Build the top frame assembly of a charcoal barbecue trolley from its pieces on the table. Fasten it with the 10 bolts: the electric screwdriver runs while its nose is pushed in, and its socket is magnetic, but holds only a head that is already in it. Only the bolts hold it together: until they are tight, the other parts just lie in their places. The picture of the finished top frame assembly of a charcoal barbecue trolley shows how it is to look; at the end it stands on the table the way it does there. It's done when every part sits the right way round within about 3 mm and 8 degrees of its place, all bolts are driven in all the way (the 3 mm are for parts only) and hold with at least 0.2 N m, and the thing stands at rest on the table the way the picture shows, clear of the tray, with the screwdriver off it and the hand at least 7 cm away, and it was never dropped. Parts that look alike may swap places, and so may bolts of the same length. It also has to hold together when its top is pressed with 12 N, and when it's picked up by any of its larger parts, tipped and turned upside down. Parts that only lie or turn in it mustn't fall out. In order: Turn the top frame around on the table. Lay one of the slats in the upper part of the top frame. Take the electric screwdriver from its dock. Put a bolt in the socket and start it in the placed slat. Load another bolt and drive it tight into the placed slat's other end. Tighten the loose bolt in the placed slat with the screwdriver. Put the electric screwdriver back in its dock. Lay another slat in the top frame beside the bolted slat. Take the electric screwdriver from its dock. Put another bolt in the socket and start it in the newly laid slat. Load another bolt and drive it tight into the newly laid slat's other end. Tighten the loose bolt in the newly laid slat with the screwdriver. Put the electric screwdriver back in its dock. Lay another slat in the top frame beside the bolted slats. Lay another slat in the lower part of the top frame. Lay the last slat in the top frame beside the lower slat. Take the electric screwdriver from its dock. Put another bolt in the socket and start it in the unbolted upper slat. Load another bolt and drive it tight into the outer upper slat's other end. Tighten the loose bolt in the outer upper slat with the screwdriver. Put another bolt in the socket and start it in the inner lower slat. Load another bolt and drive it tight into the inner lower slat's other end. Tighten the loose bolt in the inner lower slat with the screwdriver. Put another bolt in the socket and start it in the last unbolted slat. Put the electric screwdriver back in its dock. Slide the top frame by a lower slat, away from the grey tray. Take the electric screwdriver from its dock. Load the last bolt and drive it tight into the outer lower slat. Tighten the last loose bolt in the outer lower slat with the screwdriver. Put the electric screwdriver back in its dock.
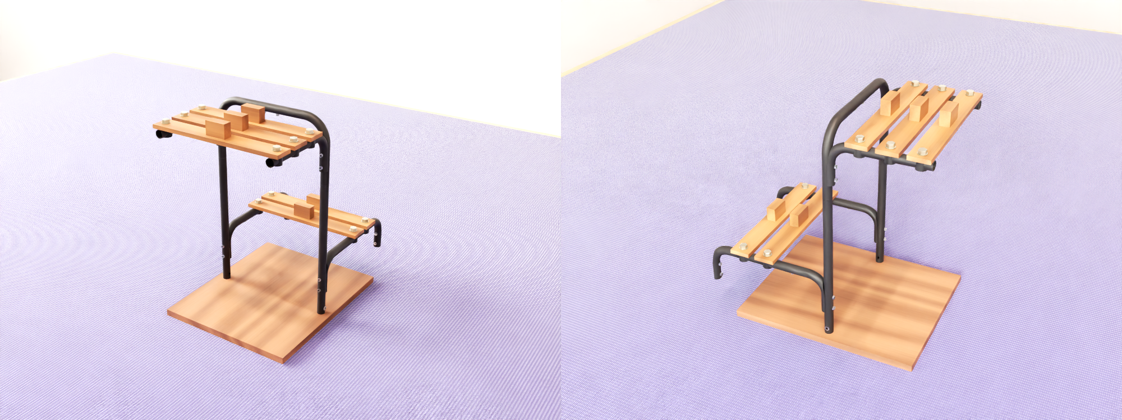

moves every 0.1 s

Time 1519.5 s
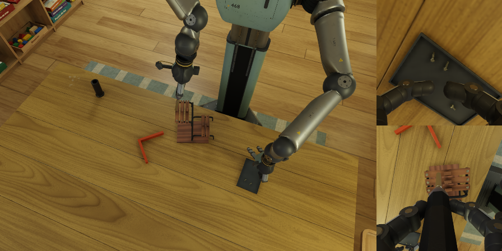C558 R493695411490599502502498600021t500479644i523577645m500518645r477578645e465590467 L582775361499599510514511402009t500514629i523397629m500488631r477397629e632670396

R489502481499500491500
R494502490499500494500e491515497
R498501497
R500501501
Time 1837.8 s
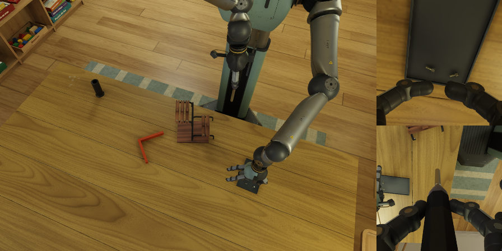C558 R548689421510599500519498598022t500478644i523577645m500518645r477578645e477597453 L570773349498600496597501477012t500515629i523398629m500486631r477404635e621674398

L500499503498468502500e503504502
L500499503499468502500
L500499502499468502500
L500500503499468502500
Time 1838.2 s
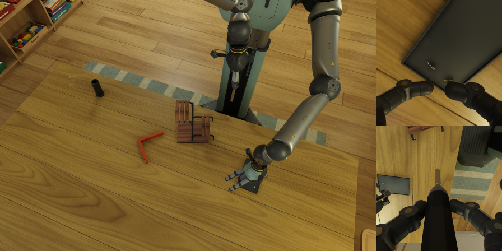C558 R548689421510599500519498598022t500478644i523577645m500518645r477578645e477597453 L570774349498600493597503525012t500515629i523398629m500486631r477404635e623676399

L499499502499468503500m500501499r500493494
L499499502499468503500m500501500
L500499502499468503500
L500499503499468503500
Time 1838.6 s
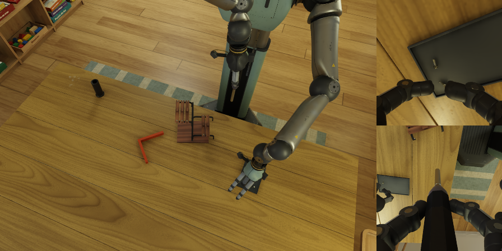C558 R548689421510599500519498598022t500478644i523577645m500518645r477578645e477597453 L569774349498600491574508566011t500515629i523398629m500487631r477399631e625680401

L500499502499469503500
L500500502499468504500t500499500
L500501502499469504500
L500502503499474503500
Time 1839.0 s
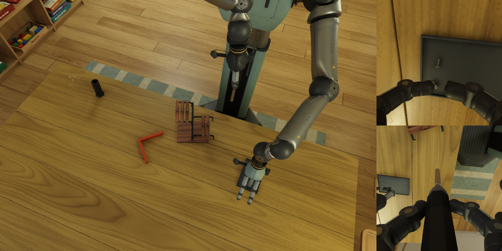C558 R548689421510599500519498598022t500478644i523577645m500518645r477578645e477597453 L569775350497599489536511593010t500515629i523398629m500487631r477398630e627684404

L499501502499480502500
L500500502499489501500
hold
L500499501
L500499501500500500500
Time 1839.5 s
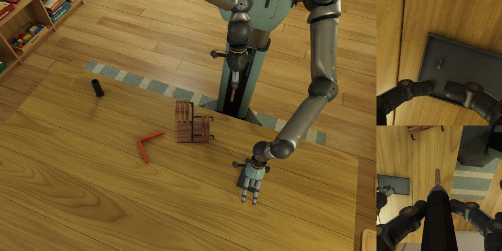C558 R548689421510599500519498598022t500478644i523577645m500518645r477578645e477597453 L569775350497599488522513597010t500514629i523398629m500487631r477398630e627686405

hold
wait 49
L499499501500501500500
L497501501500506500500
L495504502500512500500
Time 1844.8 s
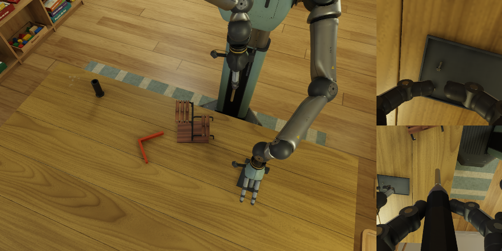C558 R548689421510599500519498598022t500478644i523577645m500518645r477578645e477597453 L569776350497599488528512595010t500514629i523398629m500487631r477398630e627685405

L494507502500518500500
L492509501500520500500
L494509501500515500500
L497509502500508500500
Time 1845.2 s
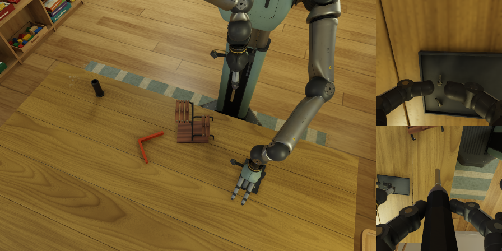C558 R548689421510599500519498598022t500478644i523577645m500518645r477578645e477597453 L566780350494599490550512586010t500514629i523398629m500487631r477398630e624685405

L499507502
L499505501
hold
L500500502
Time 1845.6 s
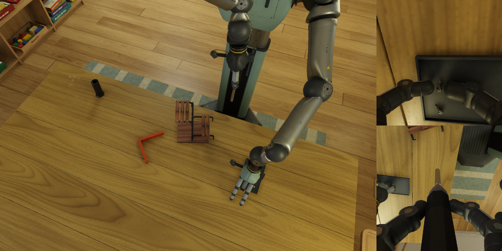C558 R548689421510599500519498598022t500478644i523577645m500518645r477578645e477597453 L566782350494599490551512585010t500514629i523398629m500487631r477398630e622685405

hold
hold
L500499501
hold
hold
hold
hold
hold
Rm500469483
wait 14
L500500501
L500501501
